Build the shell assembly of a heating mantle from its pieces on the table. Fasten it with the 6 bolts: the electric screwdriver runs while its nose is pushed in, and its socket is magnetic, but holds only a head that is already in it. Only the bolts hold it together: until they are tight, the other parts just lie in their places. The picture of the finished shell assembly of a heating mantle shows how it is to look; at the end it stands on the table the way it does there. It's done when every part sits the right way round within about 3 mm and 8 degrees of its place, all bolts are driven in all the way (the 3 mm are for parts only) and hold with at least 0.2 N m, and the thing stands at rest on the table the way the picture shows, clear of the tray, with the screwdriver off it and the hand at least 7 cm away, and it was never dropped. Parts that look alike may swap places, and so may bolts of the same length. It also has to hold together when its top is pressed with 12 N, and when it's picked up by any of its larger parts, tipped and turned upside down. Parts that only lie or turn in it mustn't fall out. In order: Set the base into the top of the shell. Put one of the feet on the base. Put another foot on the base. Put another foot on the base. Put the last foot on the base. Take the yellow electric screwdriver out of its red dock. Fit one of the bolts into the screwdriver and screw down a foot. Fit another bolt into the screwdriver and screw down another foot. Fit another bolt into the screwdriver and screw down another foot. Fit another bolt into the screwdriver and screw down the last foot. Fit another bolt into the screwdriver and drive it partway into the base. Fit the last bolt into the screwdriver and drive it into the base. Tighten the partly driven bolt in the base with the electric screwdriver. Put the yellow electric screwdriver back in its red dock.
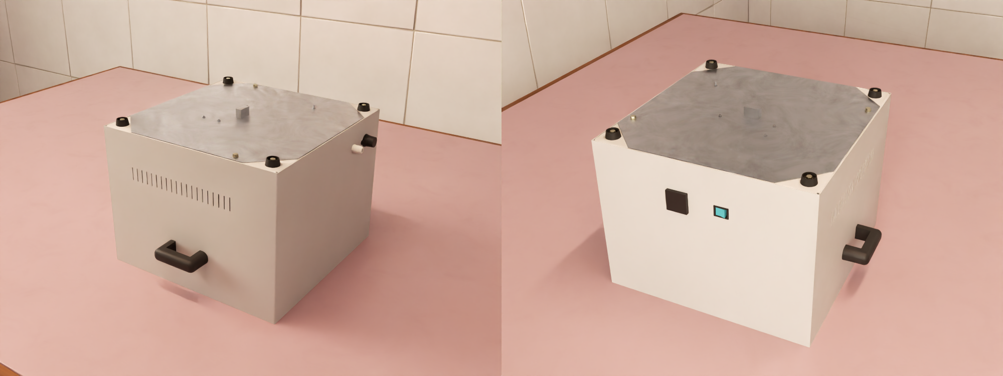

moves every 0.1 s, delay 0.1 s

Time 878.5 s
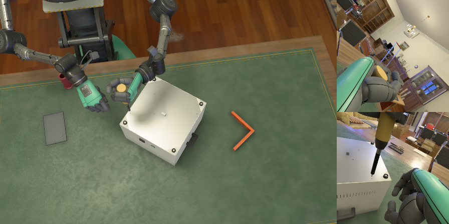C569 R445768364538593496540479411002t518534607i518560608m507543574r490540566l479539560e344753424 L452720356402488485484508598000t536437603i520464570m505466569r491467563l478468559e498753468

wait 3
L500500499
L500501498
L500502498
L500502499
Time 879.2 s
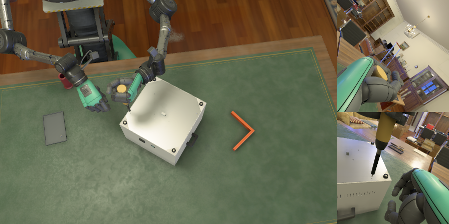C569 R445768364537593496540479411002t518534607i518560608m507543574r490540566l479539560e344753424 L452721355402488485484508598000t536437603i520464570m505466569r491467563l478468559e497753468

L500503500
L500502501
L500502501
hold
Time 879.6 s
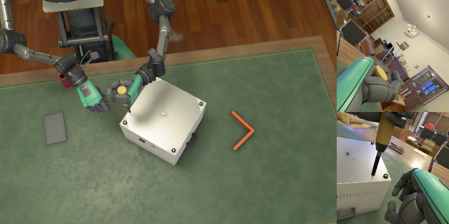C569 R445768364538593496540479411002t518534607i518560608m507543574r490540566l479539560e344753424 L452722355402488485484508598000t536437603i520464570m505466569r491467563l478468559e497754468

L500501500m501490491r499491492
L500501500
hold
L500500501r499491494
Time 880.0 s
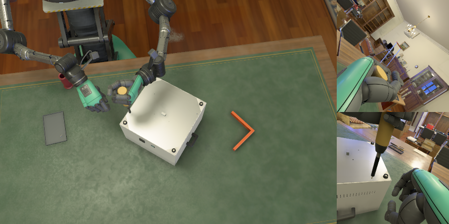C569 R445768363538593496540479411002t518534607i518560608m507543574r490540566l479539560e344753424 L452723355402488485484508598000t536437603i520464570m506466569r491468561l478468559e496754468

L500501501i500492486
hold
L499501501m500490491
Lr499490495
